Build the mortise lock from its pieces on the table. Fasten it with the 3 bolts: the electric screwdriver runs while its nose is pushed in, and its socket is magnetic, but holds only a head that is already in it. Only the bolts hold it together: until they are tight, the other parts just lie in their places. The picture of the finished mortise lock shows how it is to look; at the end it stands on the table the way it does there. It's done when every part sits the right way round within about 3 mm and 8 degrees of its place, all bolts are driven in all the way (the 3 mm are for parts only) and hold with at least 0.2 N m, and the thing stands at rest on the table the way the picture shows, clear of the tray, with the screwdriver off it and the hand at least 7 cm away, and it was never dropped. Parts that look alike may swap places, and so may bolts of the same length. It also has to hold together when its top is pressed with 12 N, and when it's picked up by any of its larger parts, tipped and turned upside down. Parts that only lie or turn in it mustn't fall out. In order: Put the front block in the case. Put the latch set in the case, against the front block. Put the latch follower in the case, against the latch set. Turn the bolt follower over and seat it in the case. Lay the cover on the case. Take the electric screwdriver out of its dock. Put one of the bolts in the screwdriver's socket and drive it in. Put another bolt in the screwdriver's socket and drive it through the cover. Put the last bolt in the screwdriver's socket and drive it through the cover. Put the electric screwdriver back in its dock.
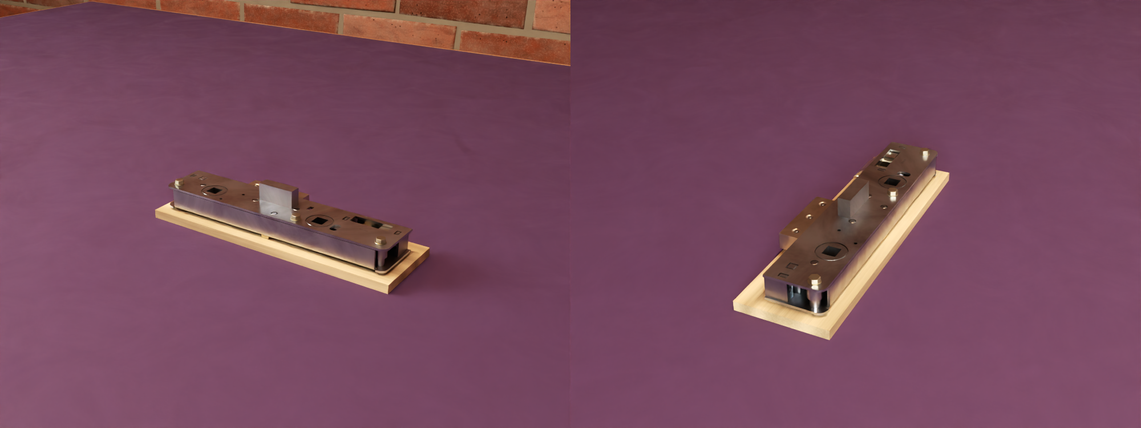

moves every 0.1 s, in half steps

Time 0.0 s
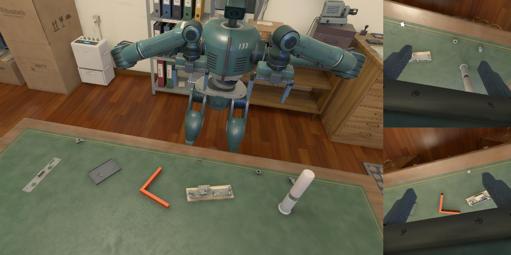C543 R506622442500600500598500483110e440600458 L573613415500600500598500482110e643583430

hold
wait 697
B502500500
B511500500
B526500500
B540500500
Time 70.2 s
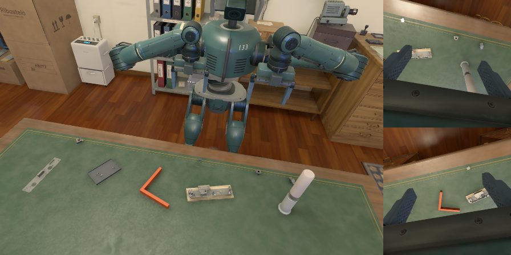C543 R505622436500600499598500483110e439600453 L572613409500600500598500482110e642583425

B547500500
B543500501
B530500501
hold
hold
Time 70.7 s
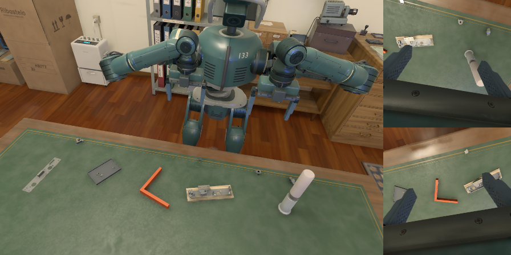C543 R502622419500600500599500483110e436600435 L570613392500600501598500482110e639583407

hold
hold
hold
hold
hold
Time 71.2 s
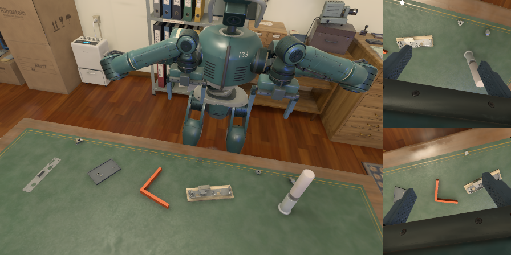C543 R502622420500600500599500483110e436600436 L570613393500600500598500482110e639583408

hold
hold
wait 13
R500502500500502500460 L500502500500498500500
R503518500500512500460e495496506 L509514498500490500500e513498508
R506538498500526500460e488490511 L520530497500478500500e527496517
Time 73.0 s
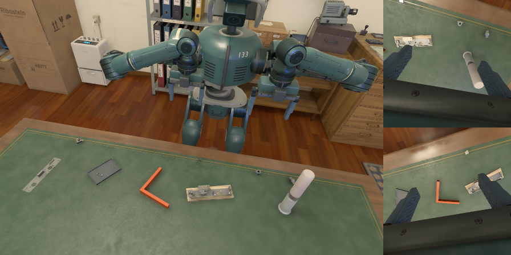C543 R503624420500600500597500477093e436600437 L571615393500600500599500487110e640583408

R512560496500546500460e486482515 L533548498500462500500
R518576497500560500467e489478515 L544564500500450500500
R519584496500566500500 L549574499500444500500e550534528
R518584494500568500500 L549576496500442500500
R520582493499568498500 L546572496500442500500
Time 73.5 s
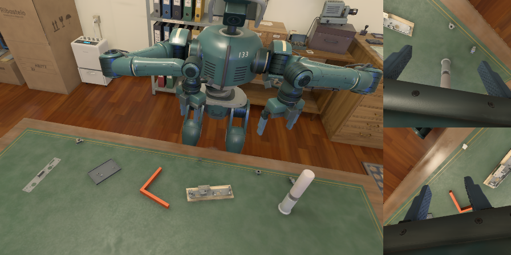C543 R507645418500600500570500429055e435599438 L582633392500600500594500534110e652589415

R521586495499568498500 L548574497500442500500
R521584495500568500500 L548572497500442500500
R519584496500568500500 L548574497500444500500
R519584496500568500500 L549574496500444500500
R519584496499568498500e516540488 L549572496500442500500
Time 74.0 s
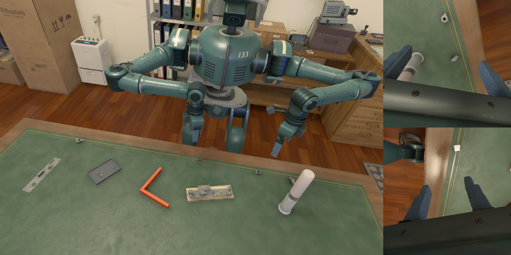C543 R513668417501600501516501401055e438610434 L595652391499600500564500577110e662598423

R518582494497568500500 L549574496500442500500e530530535
R516580495498566501500e518546494 L546574498500444500500
R513566498500556500500 L539562499500454500500
R510554500500542500500 L530548500500466500500
R506526498499522498500 L516524498500482500500
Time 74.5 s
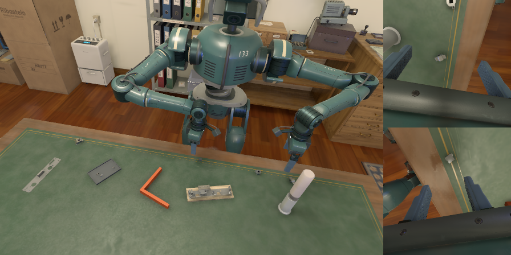C543 R516685416500600500467500406055e443621433 L605668391499600500527500596110e668604431

R503508500
hold
R499500498500500500500
hold
R500500500
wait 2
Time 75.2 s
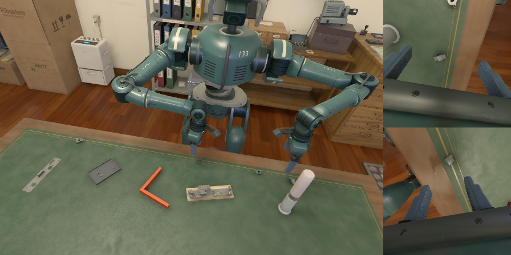C543 R516685416501600500466500406055e443622433 L605669391499600500527500596110e668604431

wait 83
R500500500500502500466
R502502499500512500500
R504506499500526500500
R509510498500544500500
R510512497500556500500
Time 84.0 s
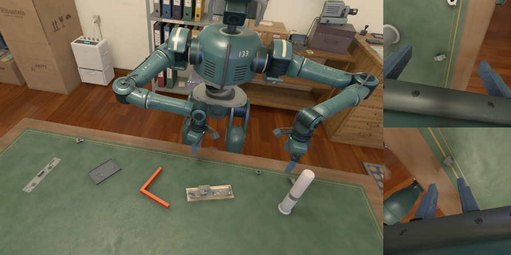C543 R517686416501600500449500414028e444623433 L605669391499600500527500596110e668604431

R512512496500562500500
R511512495500562500500
R511512495500562500500
R511514495500562500500
R511514495500562500500e512516496
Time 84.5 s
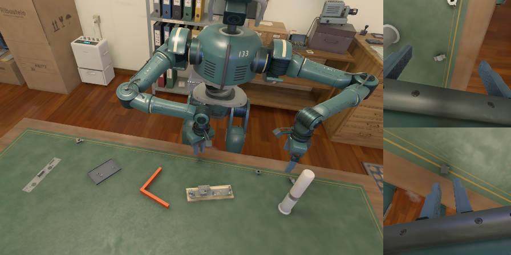C543 R520690414501600500411501455021e447629433 L605669391499600500527500596110e668604431

R511514495500560500500
R509510496500550500500
R508508497500536500500
R503504498500520500500
hold
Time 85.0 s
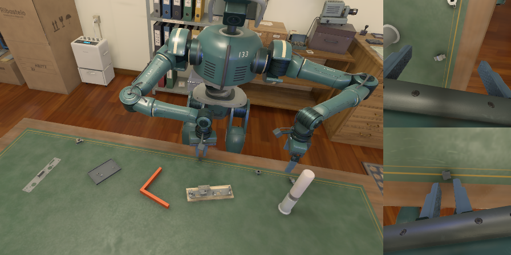C543 R522692413501600500400501492021e449633432 L605668391499600500527500596110e668605431

hold
hold
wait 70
R500502500
R498506501
R500510503
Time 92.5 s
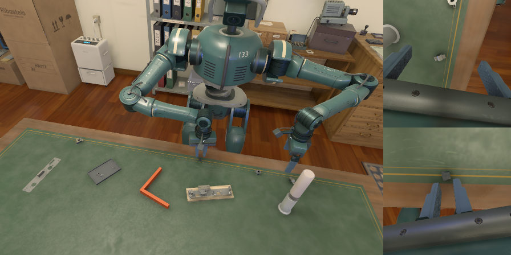C543 R521693413501600500400501492021e449633433 L605669391499600500527500596110e668605431

R500516503
R500522503
R500520503
R498512501
R500506500
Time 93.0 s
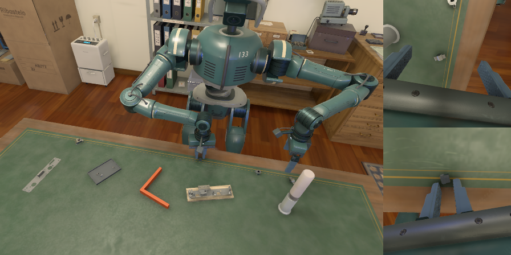C543 R521697414501600500400501492021e449635434 L605669391499600500527500596110e668605431

R500504500
hold
R500502500
hold
hold
R500500500498500501478
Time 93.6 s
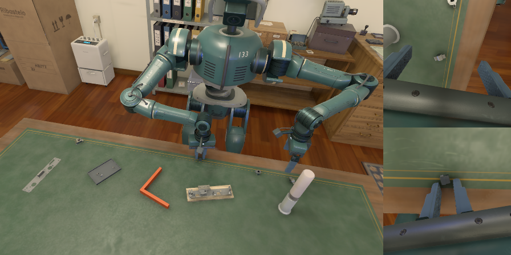C543 R521698414501600500400501492021e449635434 L605669391499600500527500596110e668605431

hold
R500500500500500500500
hold
hold
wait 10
R500498500 L497498500501496502460
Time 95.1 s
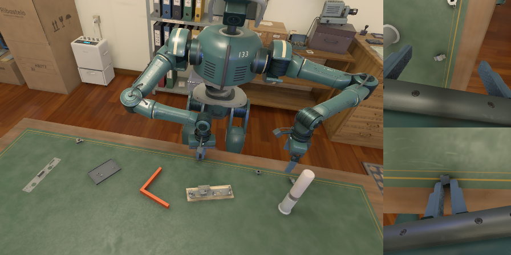C543 R521698414501600499400501492012e449635434 L605669391499600500527500596110e668605431

R500492500 L479490498505486506460
R502482499500498500500 L456482495509474513460
R502466493498494497500 L430476492518458521460
R506452488493486490500 L410474489525446527460
R507450480485474483500 L398470490529442526460e462494451
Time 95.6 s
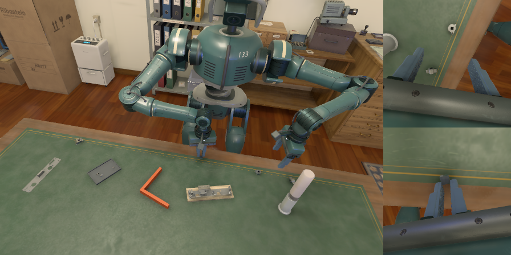C543 R522691413504600497401503487012e447632433 L592664389484598510498490599070e663605425

R511452472476464478500 L395468493533442525460
R512456466472460476500 L392470495538444522460
R512462466471458477500 L390478496541446519463
R514464465466460478500 L388480496543448518500e448510456
R512468466465462479500e465496526 L388484500545450517500
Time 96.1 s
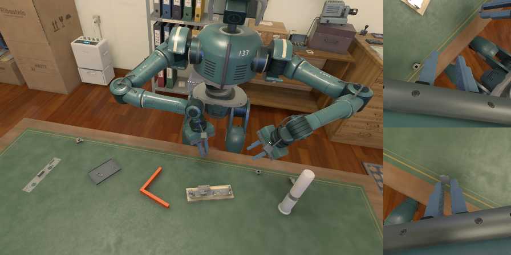C543 R525680404528593478414514451012e438626439 L563657388457586528457453577025e651606412

R512468466464462482500 L386492504545456514500e444518461
R512468466463462483500 L394506508541464512500
R511464465458464484500 L415516513528476507500
R512472469461468487500 L443530520515486504500
R509476476466474490500 L466526515
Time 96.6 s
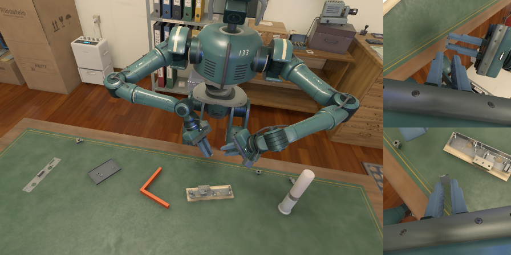C543 R528671396551577461437503423012e431626446 L539659391441571538444430545015e638612404

R507484482475482493500 L484518509
R502492493486492495500 L494508505
R500498497 L498502501500500500500
L500500500
hold
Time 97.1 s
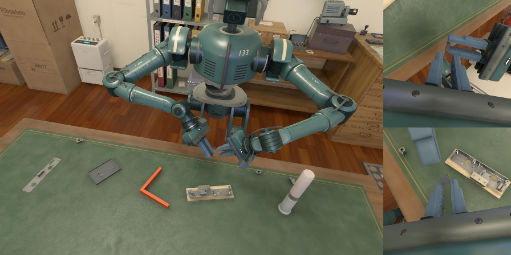C543 R529669393557570456443495418012e430626449 L536661392440571537444430544015e636613404

hold
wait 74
L498502501
L494506502499500498500
L489514505
L482518509498500497500
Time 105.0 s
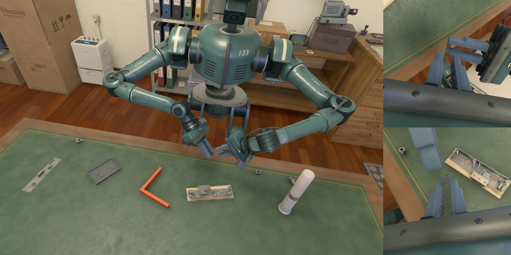C543 R529669393557570456443495418012e430626448 L535663393441572537443431545015e635613403

L480522510498502494500
L484516509
L492512506498500497500
L497506502
L497504500
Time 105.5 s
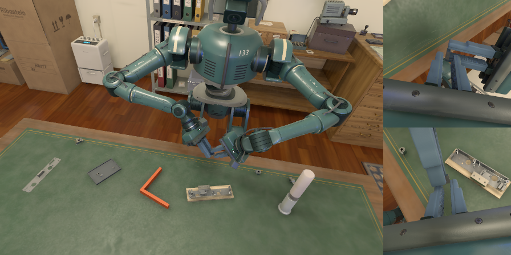C543 R529669393557570456443495418012e430626448 L532666394444574536441433546015e632614402

hold
hold
hold
L501500502500500500485
hold
